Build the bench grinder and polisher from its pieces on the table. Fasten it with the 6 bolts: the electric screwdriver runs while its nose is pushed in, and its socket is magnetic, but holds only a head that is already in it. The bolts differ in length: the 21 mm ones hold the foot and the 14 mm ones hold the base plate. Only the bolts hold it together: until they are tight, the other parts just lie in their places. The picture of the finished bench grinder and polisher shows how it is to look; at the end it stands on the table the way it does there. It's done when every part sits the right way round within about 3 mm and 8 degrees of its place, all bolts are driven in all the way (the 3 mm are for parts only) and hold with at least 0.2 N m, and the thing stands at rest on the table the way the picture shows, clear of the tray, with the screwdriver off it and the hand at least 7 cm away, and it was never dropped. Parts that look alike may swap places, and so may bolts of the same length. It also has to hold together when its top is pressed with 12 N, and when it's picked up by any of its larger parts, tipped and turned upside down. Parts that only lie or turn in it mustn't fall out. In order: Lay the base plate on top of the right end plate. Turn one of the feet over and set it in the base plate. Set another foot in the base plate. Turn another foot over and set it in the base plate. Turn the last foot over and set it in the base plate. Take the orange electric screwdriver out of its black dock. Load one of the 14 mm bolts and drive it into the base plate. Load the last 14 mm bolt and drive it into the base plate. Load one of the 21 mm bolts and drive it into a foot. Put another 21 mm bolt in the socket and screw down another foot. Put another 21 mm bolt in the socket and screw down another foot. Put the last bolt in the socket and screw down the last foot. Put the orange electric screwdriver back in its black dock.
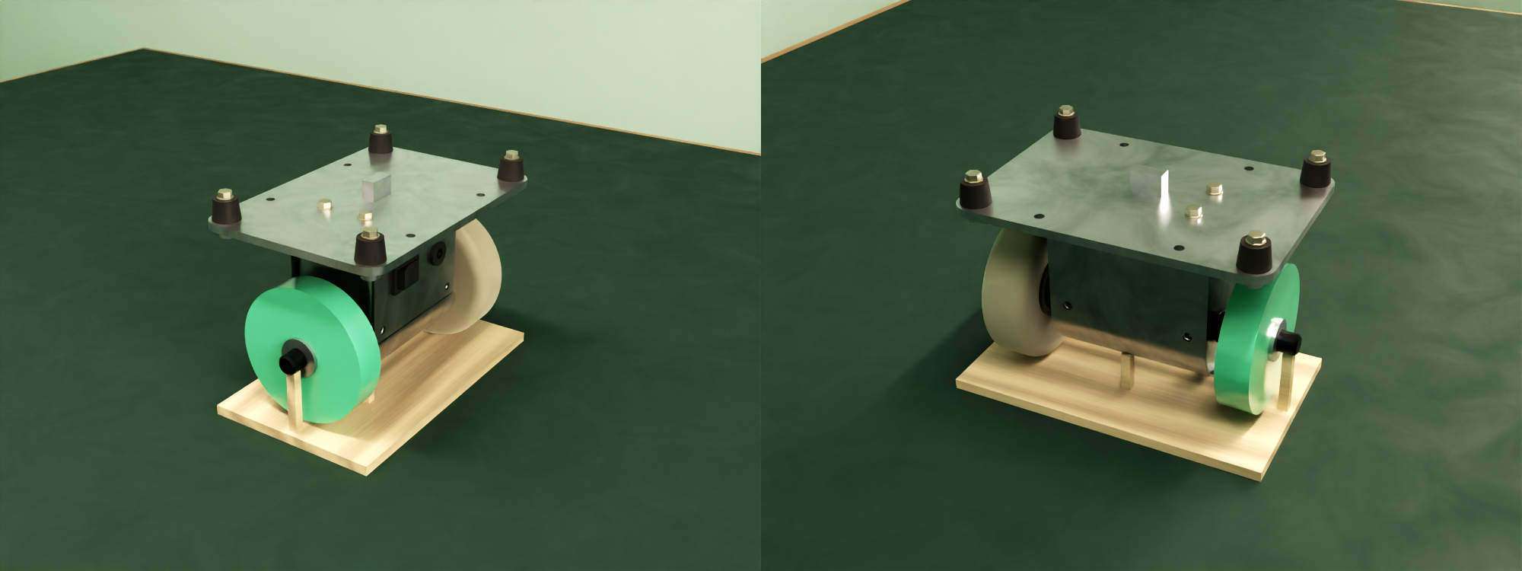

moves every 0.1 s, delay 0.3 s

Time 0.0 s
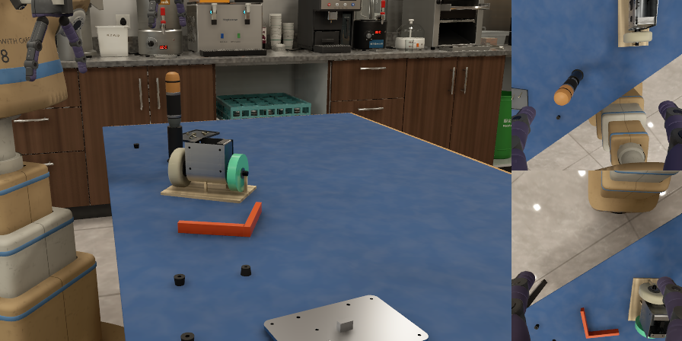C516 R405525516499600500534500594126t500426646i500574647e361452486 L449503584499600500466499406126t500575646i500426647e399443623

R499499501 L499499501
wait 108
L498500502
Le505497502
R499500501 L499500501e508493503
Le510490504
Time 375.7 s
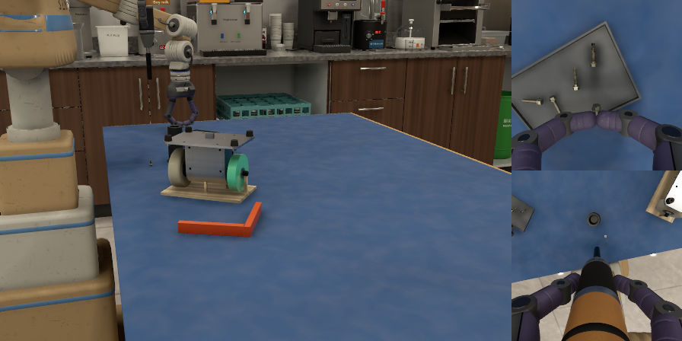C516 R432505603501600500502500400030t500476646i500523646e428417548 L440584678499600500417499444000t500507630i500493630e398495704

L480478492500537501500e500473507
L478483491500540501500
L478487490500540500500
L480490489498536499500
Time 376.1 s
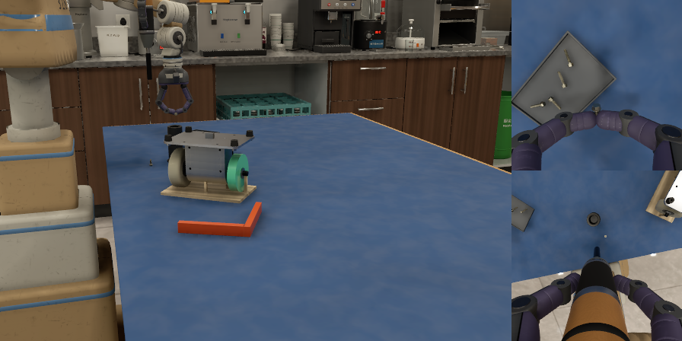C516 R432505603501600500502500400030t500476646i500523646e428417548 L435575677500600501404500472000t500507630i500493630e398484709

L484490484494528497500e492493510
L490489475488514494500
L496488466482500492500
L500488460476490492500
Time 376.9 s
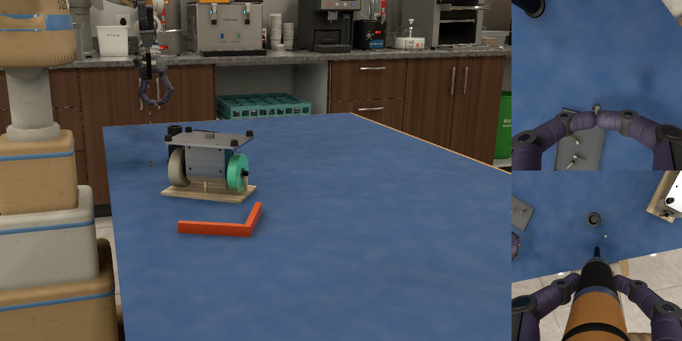C516 R432505603501600500502500400030t500476646i500523646e428417548 L424564658514595472406521527000t500507630i500493630e388480720

L506491456468486497500
L506491456467487499500
L506490455467489500500
L507491455467490500500i500509495
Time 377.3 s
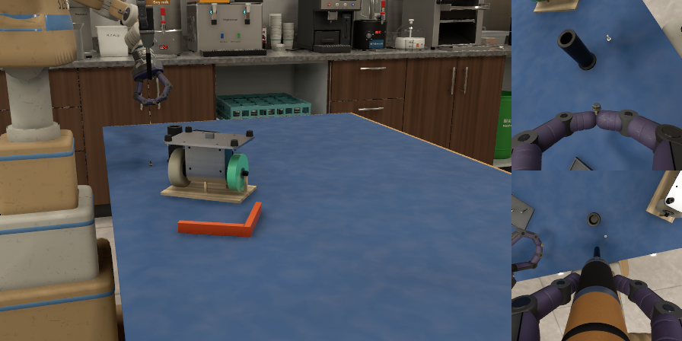C516 R432505603501600500502500400030t500476646i500523646e428417548 L427559638529575440405532494000t500507630i500493630e377491725

L508492455467491501500
L508493456467493502500
L507493458468495502500e499540466
L504493465474497502500
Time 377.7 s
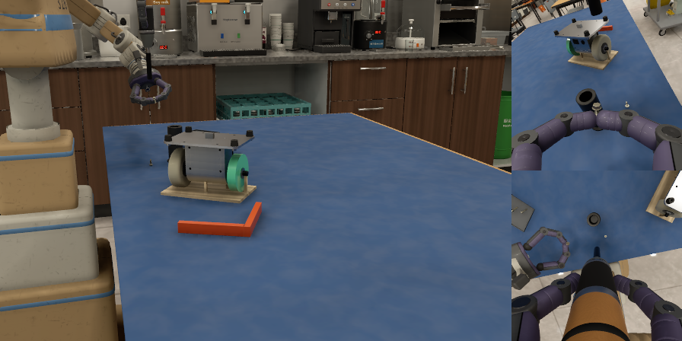C516 R432505603501600500502500400030t500476646i500523646e428417548 L430555620539541418408522467000t500507630i500493630e371507721

L502494474482498501500
L501496485489499501500
L499498494
hold
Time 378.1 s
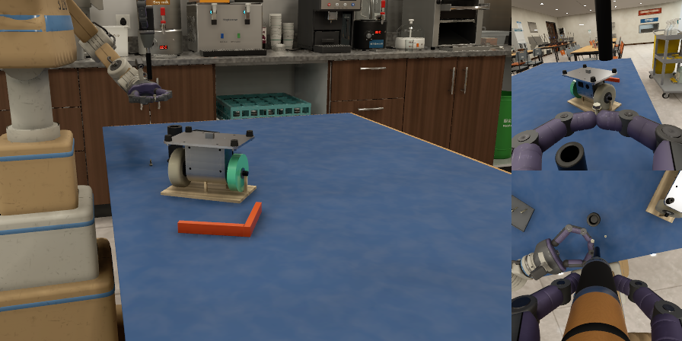C516 R432505603501600500502500400030t500476646i500523646e428418548 L433551604543507410410503457000t500507630i500493630e370523708

hold
hold
hold
hold
hold
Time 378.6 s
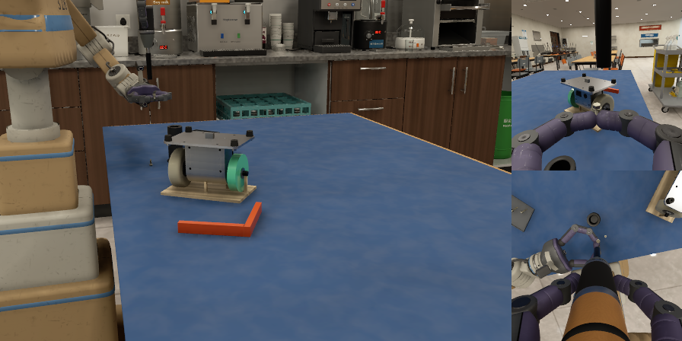C516 R432505603501600500502500400030t500476646i500523646e428418548 L433550602543501410410500457000t500507630i500493630e369526704

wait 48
R499498499500502500500
R500499499500506500500
R501500498500514500500
R501501498500524500500
R501502499500531500500
R501502499500535500500
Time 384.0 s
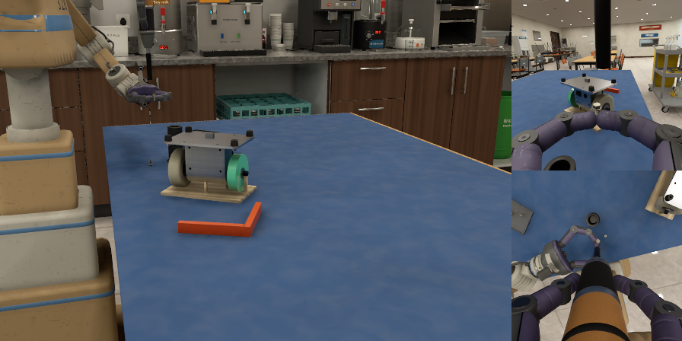C516 R432505603501600500495500400030t500476646i500523646e428418548 L433550602544501410410500456000t500507630i500493630e369526704

R501502498500535500500
R501503498500536500500
R500503498500536500500
R501503499500536500500
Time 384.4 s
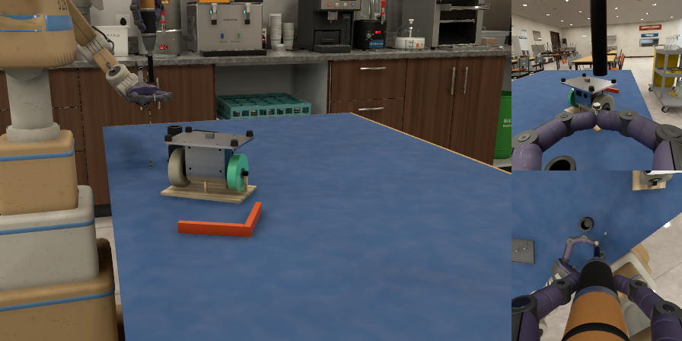C516 R433507602501600500451500413030t500476646i500523646e431421548 L433550602544501410410500456000t500507630i500493630e369526704

R501503499500535500500e505506502
R501503499500534499500
R500504499500528500500
R500506499501518500500 Lt500493496
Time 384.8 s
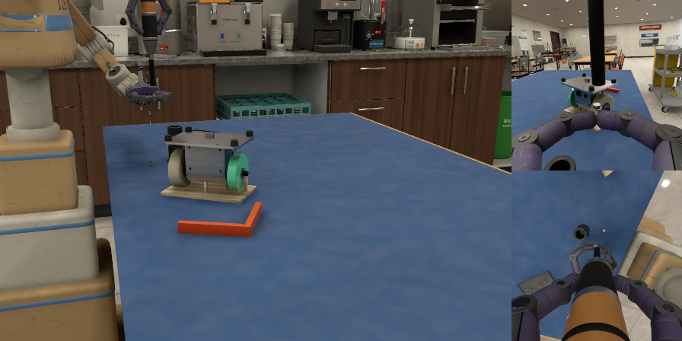C516 R434509602500600499414500450030t500476646i500523646e434424549 L433550602544501410410500456000t500507630i500493630e369526704

R500506499501510500500
R499503499 L500498499
R499500499
L499498499
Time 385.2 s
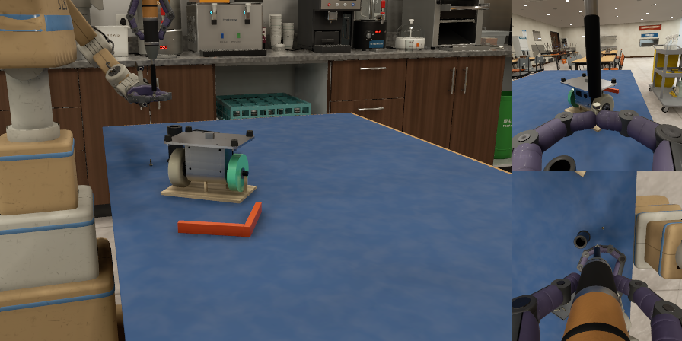C516 R434512602500600500402500482030t500476646i500523646e437427549 L433550602544501410410500456000t500507630i500493630e369526704

hold
hold
hold
hold
hold
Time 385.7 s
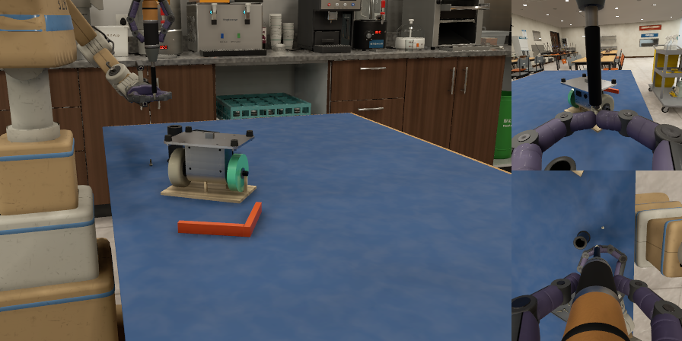C516 R434513602500600500401500484030t500476646i500523646e438428549 L433550602544501410410500456000t500507630i500493631e369526704

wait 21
R498498498
R498499498
R498499499
hold
hold
hold
hold
hold
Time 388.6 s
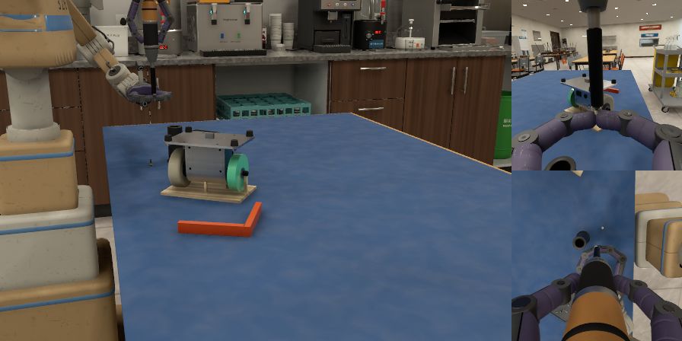C516 R434513602500600500401500484030t500476646i500523646e438428549 L433550602544501410410500456000t500507630i500493631e369526704

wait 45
R499498499
hold
R499499498
hold
R499498499
hold
R498498499
R497498498
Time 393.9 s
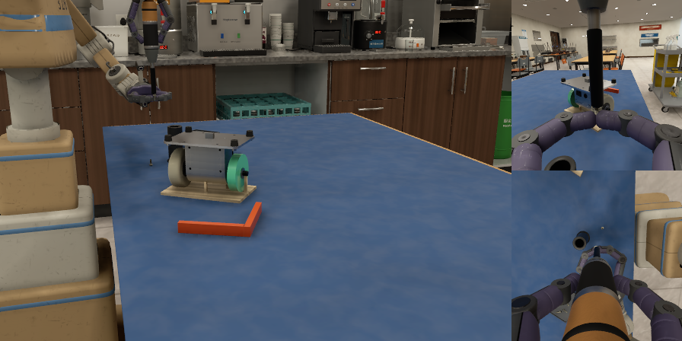C516 R434514602500600500401500484030t500476646i500523646e438428549 L433550602544501410410500456000t500507630i500493631e369526704

hold
R499498497
hold
R500498497
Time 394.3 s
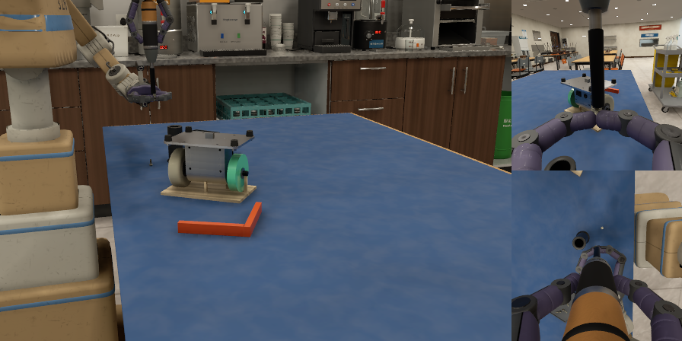C516 R433514602500600500401500484030t500476646i500523646e438428549 L433550602544501410410500456000t500507630i500493631e369526704

R501498499
hold
R499498500
hold
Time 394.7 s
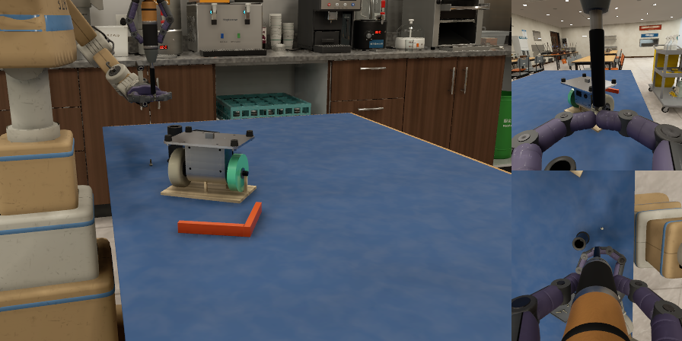C516 R434514601500600500401500484030t500477646i500523646e438428549 L433550602544501410410500456000t500507630i500493631e369526704

hold
hold
hold
hold
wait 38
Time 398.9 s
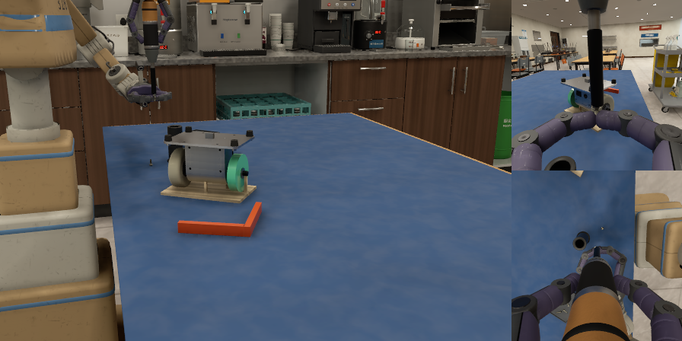C516 R434514602500600500401500484030t500477646i500523646e438428549 L433550602544501410410500456000t500507630i500493631e369526704

hold
hold
hold
hold
hold
hold
R500498499
hold
Li500510494
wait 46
R498498500
R498499501
hold
hold
hold
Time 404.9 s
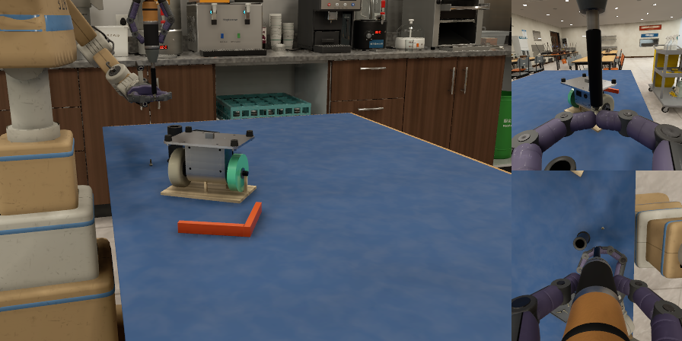C516 R434514602500600500401500484030t500477646i500523646e438428549 L433550602544501410410500456000t500507630i500493631e369526704

hold
hold
hold
hold
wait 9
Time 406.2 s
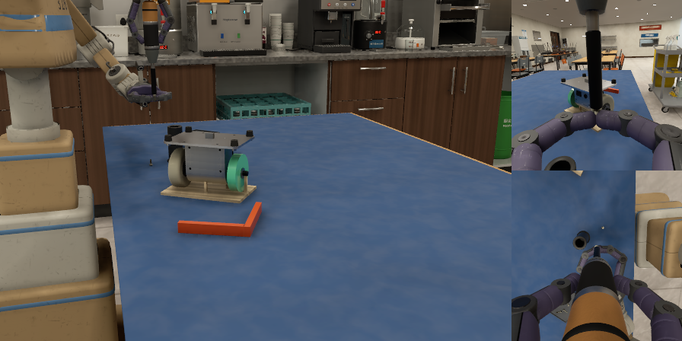C516 R434514602500600500401500484030t500477646i500523646e438429550 L433550602544501410410500456000t500507630i500493631e369526704

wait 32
R499498498
R499498498500494500500
R499497498500486500500
R499497499500482500500
R498498499500481500500
R498498499500482499500
R499498499500482499500e496495501
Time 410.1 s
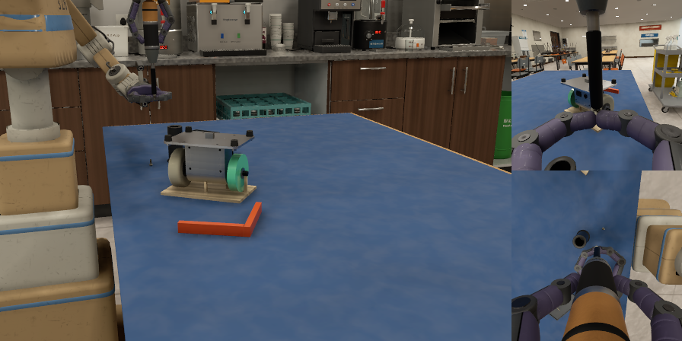C516 R434514602500600500404500471030t500476646i500523646e438428549 L433550602544501410410500456000t500507630i500493631e369526704

R499497499500481500500
R499497499500481500500
R499498499500488500500
hold
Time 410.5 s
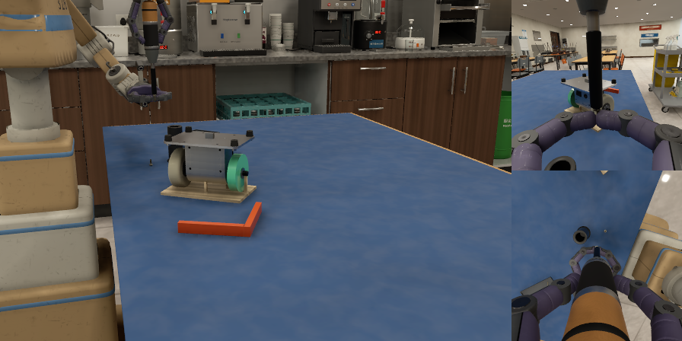C516 R434514602501600500416500446030t500476646i500523646e437427550 L433550602544501410410500456000t500507630i500493631e369526704

hold
hold
hold
hold
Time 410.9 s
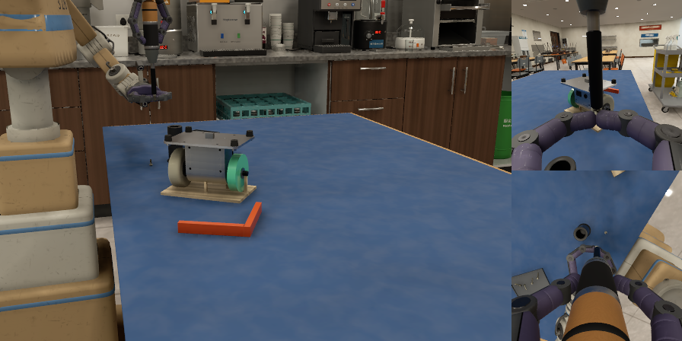C516 R434514602500600499424500434030t500476646i500523646e436426550 L433550602544501410410500456000t500507630i500493631e369526704

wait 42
R499498498500497500500
R499498498500491500500
R499498498500485500500
R499498499500483500500
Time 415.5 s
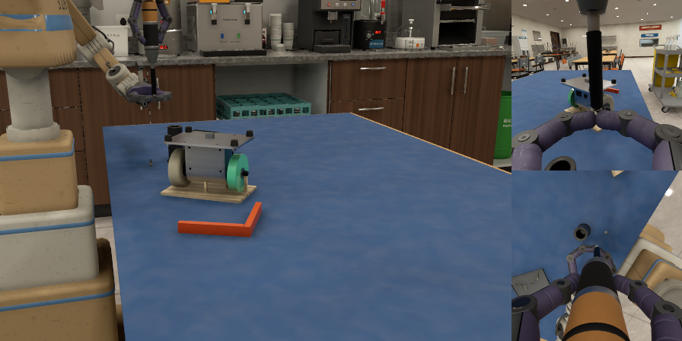C516 R434514602500600499425500434030t500476646i500523646e436426550 L433550602544501410410500456000t500507630i500493631e369526704

R499498499500483499500
R499498499500483499500
R498498499500483500500
R499498499500483500500
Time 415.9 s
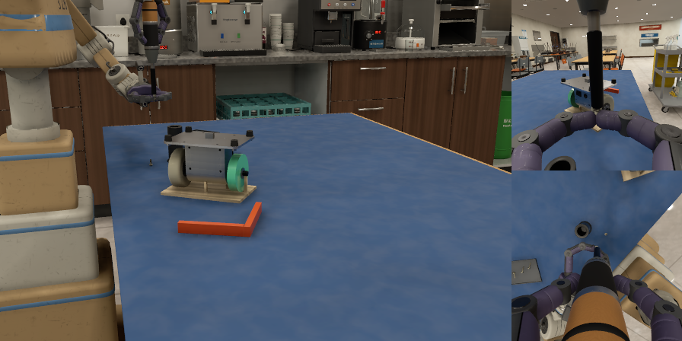C516 R434514602500600499440500420030t500477646i500523646e436426550 L433550602544501410410500456000t500507630i500493631e369526704

R499498499500483500500
R499498498501483500500
R499497498501486500500e497497499
hold
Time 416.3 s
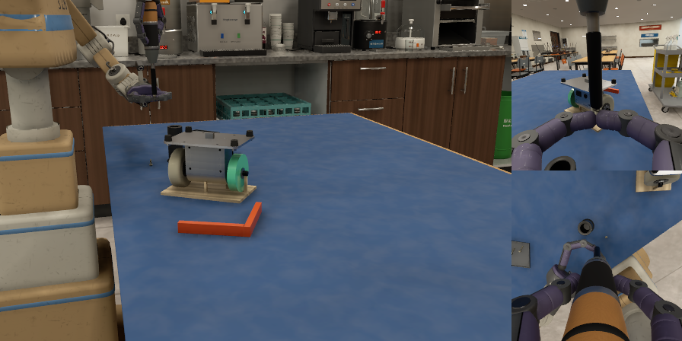C516 R434514602501600499462500407030t500477646i500523646e435425550 L433550602544501410410500456000t500507630i500493631e369526704

R499497499500498500500
hold
R499498499
hold
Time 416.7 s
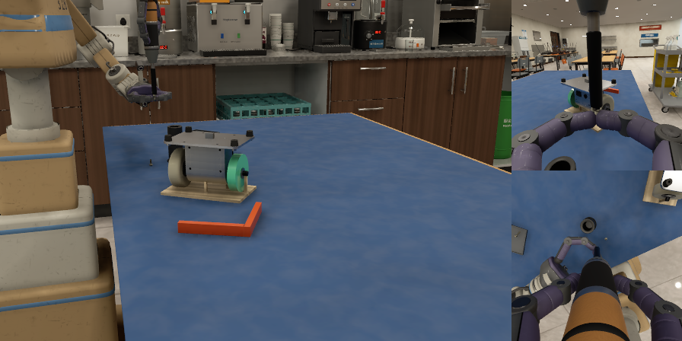C516 R434514602501600500478500403030t500477646i500523646e434424550 L433550602544501410410500456000t500507630i500493631e369526704

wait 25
Li500509495
hold
hold
hold
hold
hold
hold
hold
hold
hold
hold
hold
hold
hold
hold
hold
hold
hold
hold
hold
hold
hold
hold
R498498500
hold
R498498499
hold
R499498498
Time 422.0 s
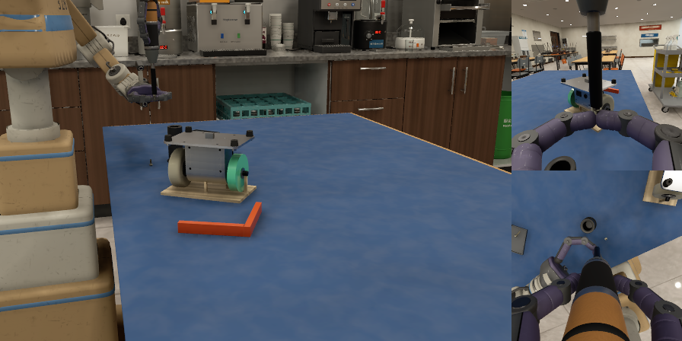C516 R434514602501600500477500403030t500477646i500523646e433424550 L433550602544501410410500456000t500507630i500493631e369526704

hold
hold
hold
hold
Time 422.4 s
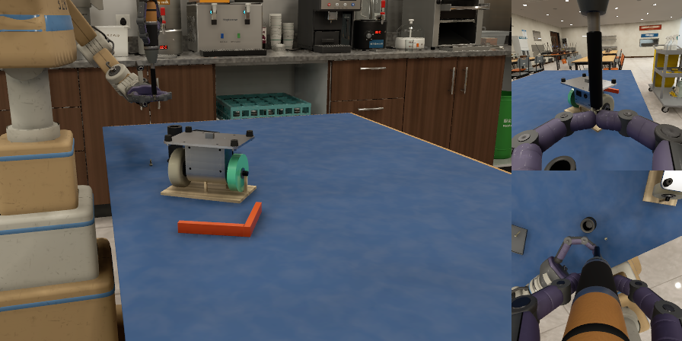C516 R434514602501600500477500403030t500477646i500523646e433424550 L433550602544501410410500456000t500507630i500493631e369526704

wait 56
R500498499500506500500
R500498499500512500500
R500498499501515500500 Lt500494495i500510494
R499498499501515500500
R499498498500515500500
R499498499500516500500
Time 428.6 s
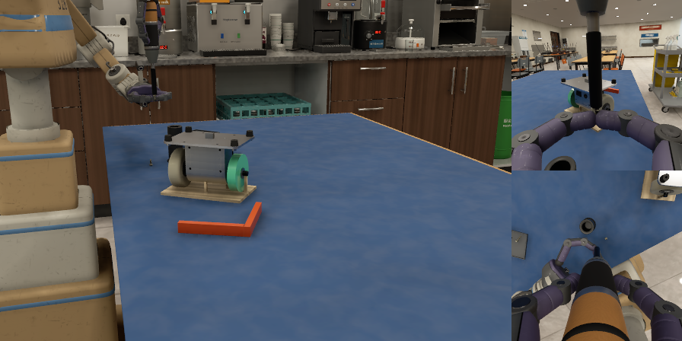C516 R434514602501600500472500404030t500477646i500523646e434424550 L433550602544501410410500456000t500507630i500493631e369526704

R499498499500516500500 Lt500494496
R499498499500516500500
R499498499500515500500
R499498498501514500500
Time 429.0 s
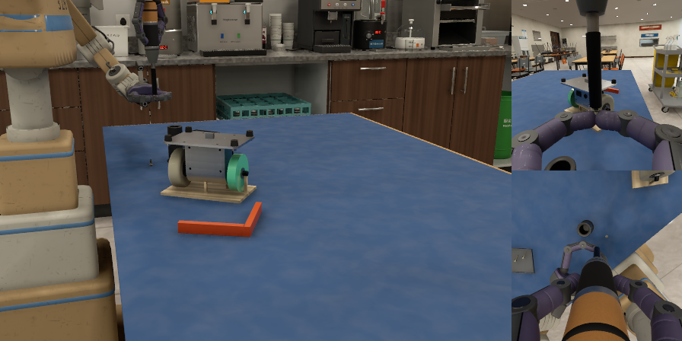C516 R434514602501600500449500414030t500477646i500523646e435425549 L433550602544501410410500456000t500507630i500492631e369526704

R499498498501509500500
L499499499i500510494
R499498499500501500500
hold
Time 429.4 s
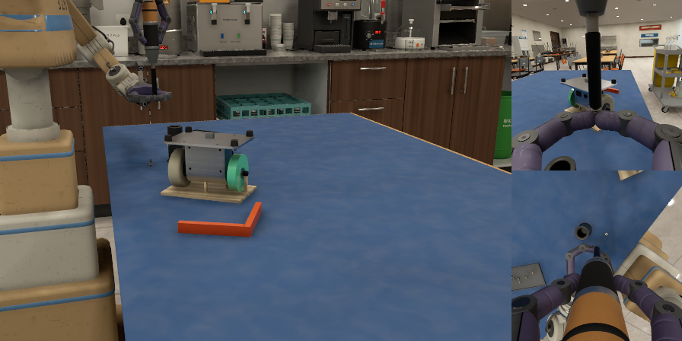C516 R434514602501600500432500426030t500476646i500523646e436426549 L433550602544501410410500456000t500506629i500492631e369526704

hold
hold
hold
hold
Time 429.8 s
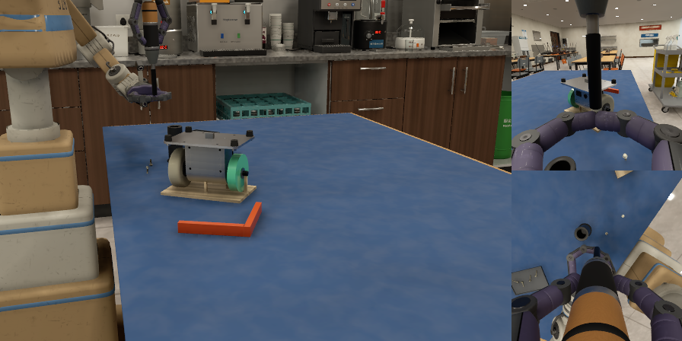C516 R434514602501600500428501431030t500477646i500523646e436426549 L433550602544501410410500456000t500505629i500494630e369526704

hold
hold
hold
hold
